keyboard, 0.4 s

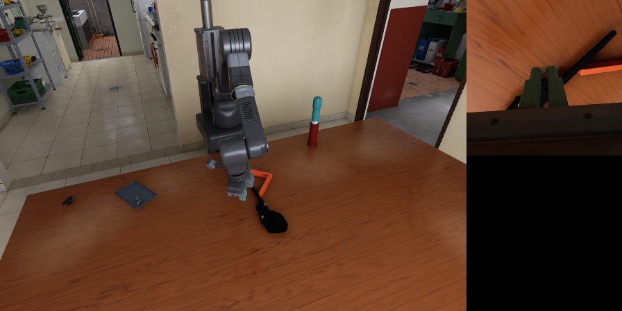R 5 630 717, 11 96 27, 29 -29 91, 8. Base. Camera 703, -2 55 84, 100 4 0

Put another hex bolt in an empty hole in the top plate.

> d50 s20 k1 q6 j15 x8
